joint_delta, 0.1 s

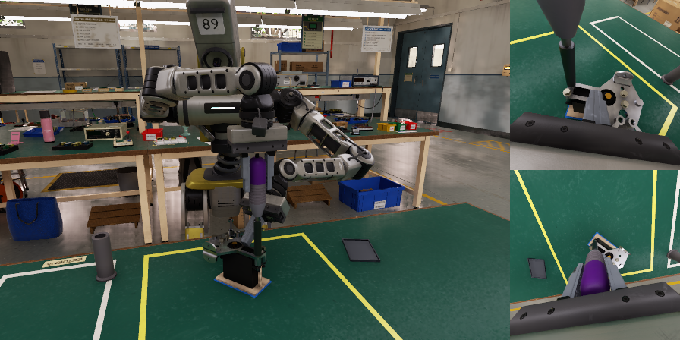R joints 105 -11 -102 40 -69 92 40, 528 59 1015, -1 0 -100, 17 -99 0, 36. L joints 44 41 -67 116 -152 49 36, 479 39 863, 62 -51 -59, -64 -76 -1, 0. Torso joints 378. Base. Camera 1174 -16 1234, -95 10 -28, 11 99 -1

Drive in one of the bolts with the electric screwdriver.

R495497497497497496498490 L500497494490507503497500 B500500500
